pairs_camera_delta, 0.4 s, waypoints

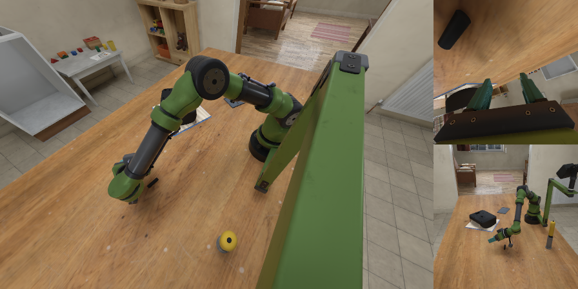R -302 56 542, -40 -21 89, -91 21 -36, 60. Camera 537, 0 -59 -81

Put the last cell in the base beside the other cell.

position x=-9 y=+6 z=+23 rotation rx=+5.6 ry=-2.0 rz=+6.9
